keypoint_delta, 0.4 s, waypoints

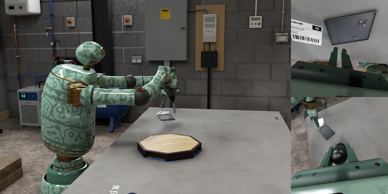R 150 382 2077, 26 67 69, 93 3 -37, 36. L 104 538 2407, -31 95 -7, -21 -14 -97, 13. Base. Camera 1373, 0 19 98, 100 2 0

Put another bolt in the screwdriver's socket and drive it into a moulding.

R530475431504539456484537458 L481498479511509561544505528 B500500500
